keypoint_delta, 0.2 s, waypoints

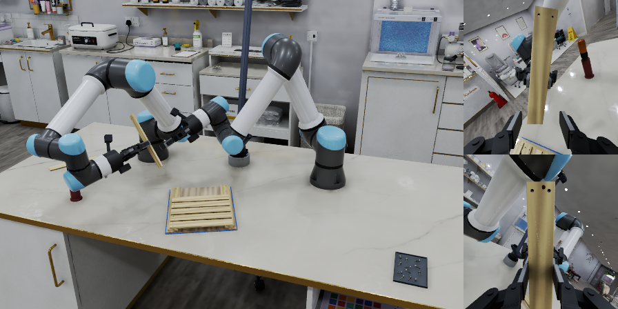R -341 656 1544, 76 -18 63, 44 -57 -69, 36. L -256 665 1592, -72 35 -60, -42 47 78, 56. Camera 905, -1 41 91, 100 2 0

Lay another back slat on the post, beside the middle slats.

R529551496498471496492482498 L500500500
